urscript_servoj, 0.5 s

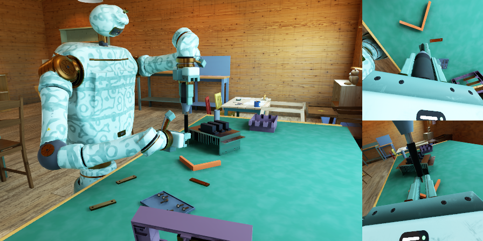R joints 33 34 -31 99 127 -62 -52, 499 -69 161, 16 97 -16, 99 -17 0, 14. L joints 106 -2 -78 70 138 -129 -6, 499 -59 291, 0 0 -100, 81 -59 0, 37. Torso joints 279. Base. Camera 880 -937 445, -40 88 -23, 91 41 -1
servoj([0.5696, 0.5905, -0.5371, 1.7298, 2.2134, -1.0813, -0.9077]) # right
rq_move(224) # right
servoj([1.8424, -0.0368, -1.3649, 1.2294, 2.4146, -2.2601, -0.1063]) # left
rq_move(169) # left
set_torso([0.279])
set_base([0.000, 0.000, 0.0000])

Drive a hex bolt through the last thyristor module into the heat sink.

servoj([0.5778, 0.6738, -0.5498, 1.7498, 2.2285, -1.0721, -0.7731]) # right
servoj([1.8447, -0.0303, -1.3648, 1.2356, 2.4183, -2.2615, -0.1052]) # left
rq_move(192) # left
set_base([0.000, 0.000, 0.0001])
